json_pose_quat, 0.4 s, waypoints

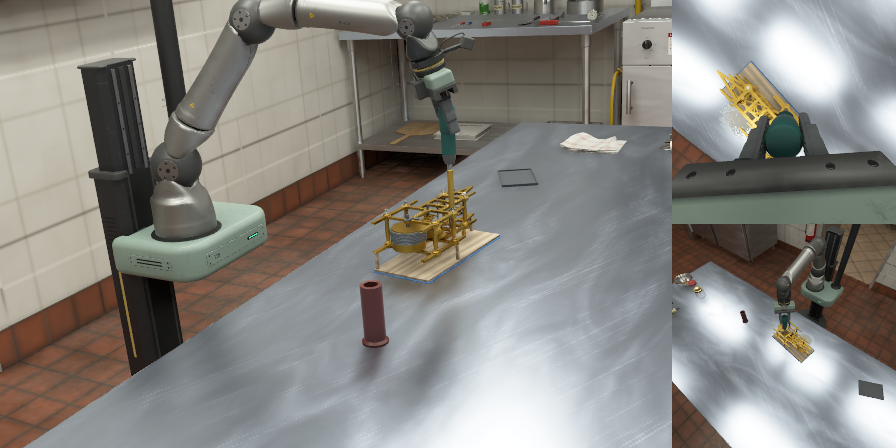R 660 144 1057, 20 19 -96, 70 -71 0, 35. Base. Camera 1365 -1414 1443, -51 80 -32, 85 51 -9
{"arm": {"position": [0.660, 0.144, 1.057], "rotation": [0.052, -0.916, -0.376, -0.132], "gripper": 0.035}, "base": [0.000, 0.000, 0.000]}

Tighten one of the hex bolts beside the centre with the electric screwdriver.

{"arm": {"position": [0.660, 0.144, 1.052], "gripper": 0.025}}
